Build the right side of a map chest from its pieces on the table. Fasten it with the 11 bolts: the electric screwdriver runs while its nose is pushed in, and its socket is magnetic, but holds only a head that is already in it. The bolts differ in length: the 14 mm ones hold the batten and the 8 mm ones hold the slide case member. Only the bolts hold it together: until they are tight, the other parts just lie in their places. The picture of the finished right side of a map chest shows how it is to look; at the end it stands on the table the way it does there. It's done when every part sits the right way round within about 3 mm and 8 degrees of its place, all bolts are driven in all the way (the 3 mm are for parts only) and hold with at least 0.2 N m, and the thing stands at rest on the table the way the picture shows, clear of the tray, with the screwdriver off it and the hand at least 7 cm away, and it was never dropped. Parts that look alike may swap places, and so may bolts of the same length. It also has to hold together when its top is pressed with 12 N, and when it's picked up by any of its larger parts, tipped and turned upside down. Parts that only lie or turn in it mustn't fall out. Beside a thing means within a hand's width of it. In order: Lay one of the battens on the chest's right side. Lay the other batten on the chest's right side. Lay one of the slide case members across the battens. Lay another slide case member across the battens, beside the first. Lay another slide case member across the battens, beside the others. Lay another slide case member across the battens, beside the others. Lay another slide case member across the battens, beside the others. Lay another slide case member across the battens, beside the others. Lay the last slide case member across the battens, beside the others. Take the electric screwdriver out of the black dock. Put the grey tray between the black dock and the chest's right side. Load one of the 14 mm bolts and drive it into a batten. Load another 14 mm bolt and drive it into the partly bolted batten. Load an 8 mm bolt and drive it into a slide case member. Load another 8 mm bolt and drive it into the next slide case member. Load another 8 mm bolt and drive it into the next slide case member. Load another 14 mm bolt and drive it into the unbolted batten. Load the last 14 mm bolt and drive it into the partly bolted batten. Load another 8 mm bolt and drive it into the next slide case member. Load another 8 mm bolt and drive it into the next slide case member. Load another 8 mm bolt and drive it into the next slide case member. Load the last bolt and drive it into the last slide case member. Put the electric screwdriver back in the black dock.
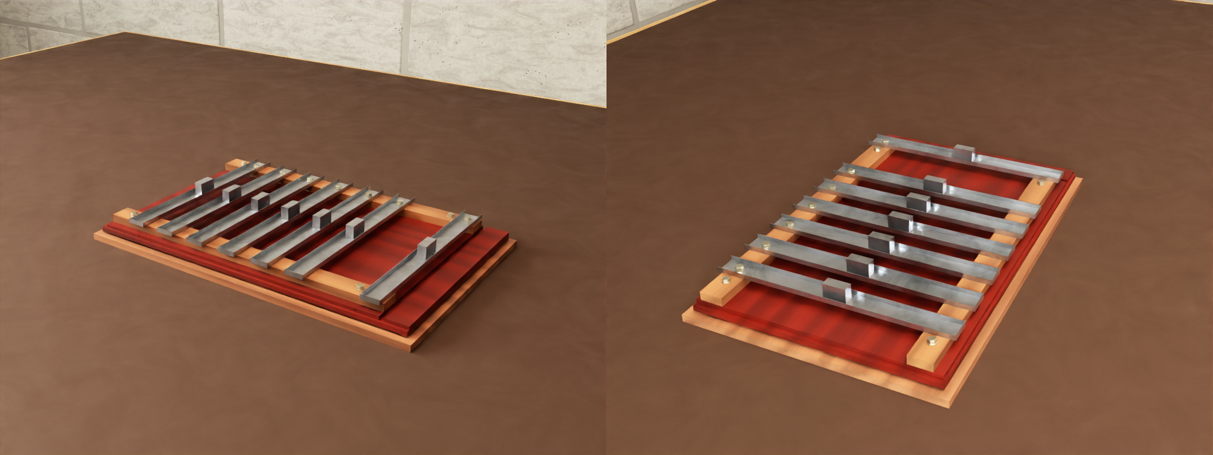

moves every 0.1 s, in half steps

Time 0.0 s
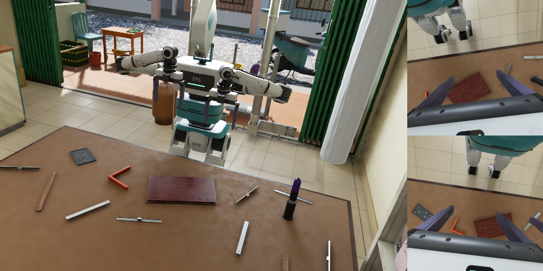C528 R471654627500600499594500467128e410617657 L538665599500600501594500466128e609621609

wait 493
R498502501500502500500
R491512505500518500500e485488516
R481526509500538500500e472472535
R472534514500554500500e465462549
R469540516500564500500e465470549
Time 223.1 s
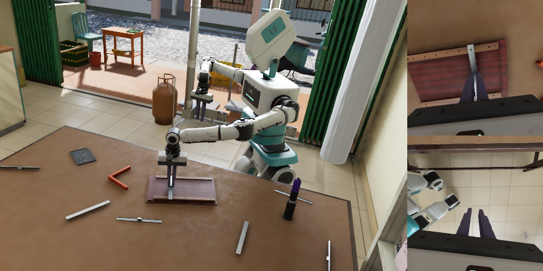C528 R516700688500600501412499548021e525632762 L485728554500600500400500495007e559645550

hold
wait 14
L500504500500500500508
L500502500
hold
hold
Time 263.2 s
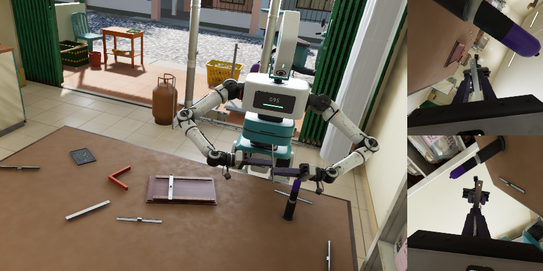C528 R599686555600501500499577563007e496669619 L599693548400501499500423436028e725674591

hold
hold
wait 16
R497500500 L506500500
R492500499 L523498499
R483500499 L543498500
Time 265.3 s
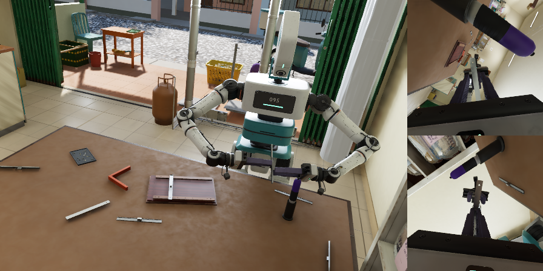C528 R598686555600501500499577563007e496669620 L602693548400501499500423436034e726673592

R476500500 L559500501
R467502499498500504500 L566500503497500497500
R445512498495500515500 L562504504484502485500
R421522497488500526500 L550508509469504474500
R405530498484498533500 L537510513461506465500
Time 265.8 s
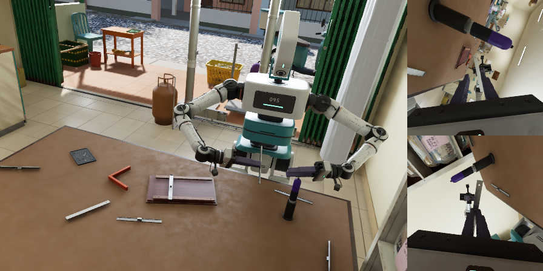C528 R583690555599515499488580558007e491664623 L618694550401515500487415449034e736662599

R401534496482496537500 L527512513459508462500
R398534496482494540500 L523510512457512460500
R397536497483492541500 L522510513459516459500
R398534501483490541500e485456507 L523508512462518459500
R398536501484490540500 L525510513462522459500
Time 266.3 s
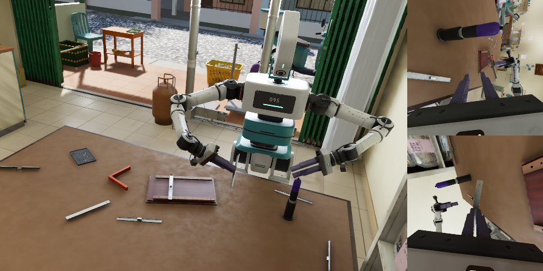C528 R555699555586551500454578542007e485652627 L624696553414551499450414488034e740650600

R397536500484490540500 L525512513462526459500
R394536500484488540500 L526510512465528459500
R391532497486488542500 L526508512467530459500
R393528495487486540500 L528506510470532460500
R394530497487484540500 L529506512473534460500
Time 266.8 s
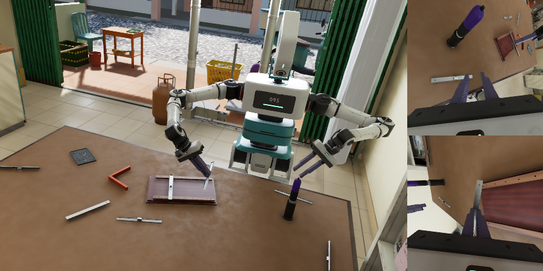C528 R525708554561579500424559526007e484646629 L632699556439579499424442531034e738648596

R394532500490484540500 L529506512476536460500
R391530499491484542500 L529506512477538459500e471498454
R392528498493482541500 L529504512482540458500
R391526497493482541500 L529504512486542459500
R393526495493482541500e502484493 L529504512489542460500
